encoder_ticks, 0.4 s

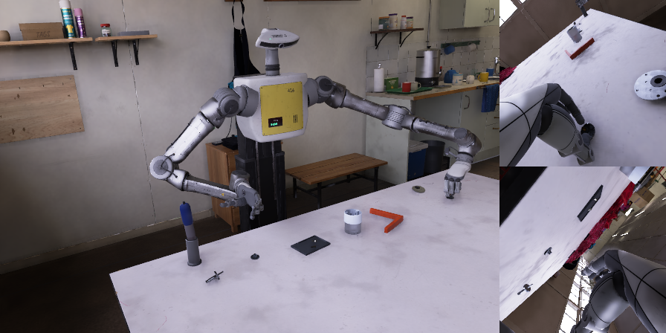R joints -16 51 -41 124 -67 -67 9, 430 -389 889, 57 -82 -1, 82 57 -10, 104, tips 9 -10 133, 25 109 136, 6 112 135, -11 113 132. L joints 31 59 -26 64 102 -78 -83, 588 530 772, 0 0 -100, -25 97 1, 8, tips 17 -33 122, 18 -68 124, 7 -47 80, -11 -44 72. Torso joints 726. Base. Camera 1564 -898 1427, -86 43 -29, 46 88 -7
1871,2630,1577,3457,1284,1291,2155,104,9,-10,133,25,109,136,6,112,135,-11,113,132,2395,2724,1751,2772,3212,1161,1101,8,17,-33,122,18,-68,124,7,-47,80,-11,-44,72,726,0,0,2048

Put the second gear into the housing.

1871,2630,1577,3457,1284,1291,2155,104,9,-10,133,25,112,134,6,112,136,-11,113,132,2392,2722,1755,2770,3215,1164,1094,0,18,-41,121,19,-60,121,7,-47,77,-11,-44,69,726,0,0,2048
